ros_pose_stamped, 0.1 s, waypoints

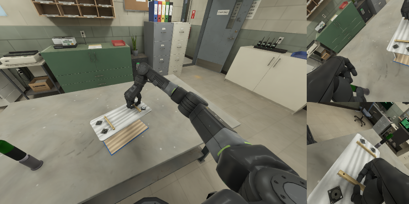R 556 -128 962, 0 0 -100, -33 94 0, 0, tips 18 34 106, 19 55 108, 7 44 69, -10 41 61, -21 40 55. L 406 290 1152, 0 0 -100, -98 21 0, 17, tips 17 -25 107, 17 -69 108, 6 -43 74, -10 -41 66, -21 -39 59. Base. Head -24 36. Camera 99 -34 1377, 70 -33 -63, -41 -91 2
right_pose: {position: {x: 0.5557, y: -0.1276, z: 0.9618}, orientation: {x: -0.167, y: 0.986, z: 0.000, w: 0.000}}
right_gripper: {position: 0.0002}
right_thumb: {thumb_x: 0.0180, thumb_y: 0.0342, thumb_z: 0.1064}
right_index: {index_x: 0.0187, index_y: 0.0551, index_z: 0.1078}
right_middle: {middle_x: 0.0066, middle_y: 0.0438, middle_z: 0.0687}
right_ring: {ring_x: -0.0102, ring_y: 0.0412, ring_z: 0.0611}
right_little: {little_x: -0.0212, little_y: 0.0404, little_z: 0.0555}
left_pose: {position: {x: 0.4062, y: 0.2900, z: 1.1520}, orientation: {x: -0.630, y: 0.776, z: 0.000, w: 0.003}}
left_gripper: {position: 0.0166}
left_thumb: {thumb_x: 0.0167, thumb_y: -0.0247, thumb_z: 0.1067}
left_index: {index_x: 0.0169, index_y: -0.0695, index_z: 0.1077}
left_middle: {middle_x: 0.0057, middle_y: -0.0431, middle_z: 0.0742}
left_ring: {ring_x: -0.0100, ring_y: -0.0406, ring_z: 0.0658}
left_little: {little_x: -0.0212, little_y: -0.0393, little_z: 0.0593}
base: {forward: 0.0000, left: 0.0000, turn_left: 0.000}
head: {pan: -0.426, tilt: 0.637}

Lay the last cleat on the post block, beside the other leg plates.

right_pose: {position: {x: 0.5554, y: -0.1271, z: 0.9548}, orientation: {x: -0.166, y: 0.986, z: 0.000, w: 0.001}}
right_gripper: {position: 0.0000}
right_thumb: {thumb_x: 0.0174, thumb_y: 0.0364, thumb_z: 0.1052}
right_index: {index_x: 0.0187, index_y: 0.0527, index_z: 0.1066}
right_middle: {middle_x: 0.0066, middle_y: 0.0438, middle_z: 0.0686}
right_ring: {ring_x: -0.0103, ring_y: 0.0412, ring_z: 0.0616}
right_little: {little_x: -0.0211, little_y: 0.0405, little_z: 0.0555}
left_pose: {position: {x: 0.4064, y: 0.2894, z: 1.1520}, orientation: {x: -0.634, y: 0.773, z: 0.000, w: 0.000}}
left_gripper: {position: 0.0165}
left_thumb: {thumb_x: 0.0167, thumb_y: -0.0245, thumb_z: 0.1067}
left_index: {index_x: 0.0169, index_y: -0.0696, index_z: 0.1074}
left_middle: {middle_x: 0.0062, middle_y: -0.0436, middle_z: 0.0736}
left_ring: {ring_x: -0.0100, ring_y: -0.0409, ring_z: 0.0652}
left_little: {little_x: -0.0211, little_y: -0.0393, little_z: 0.0594}
base: {forward: 0.0001, left: -0.0003, turn_left: 0.000}
head: {pan: -0.424, tilt: 0.637}
